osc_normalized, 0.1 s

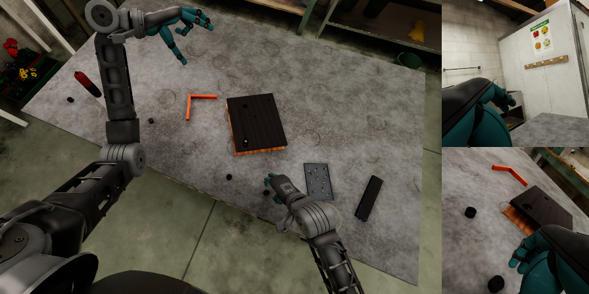R 373 -113 47, 0 0 -100, 76 65 0, 40, tips 15 19 124, 24 74 126, 6 74 125, -10 40 66. L 609 271 352, 15 -69 -71, -72 41 -56, 96, tips 15 11 123, 23 -106 124, 6 -105 125, -10 -40 66. Base. Camera 211 22 736, 33 14 -93, 40 -92 0

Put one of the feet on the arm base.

[-0.009, 0.017, -0.043, 0.000, 0.000, 0.000, 0.17, 0.000, 0.000, 0.000, 0.000, 0.000, 0.000, 0.000, 0.000, 0.000, 0.000, 0.000, 0.000, 0.000, 0.000, 0.000, 0.000, 0.000, 0.000, -1.00, 0.000, 0.000, 0.000, 0.000, 0.000, 0.000, 0.000, 0.000, 0.000, 0.000, 0.000, 0.000, 0.000, 0.000, 0.000]
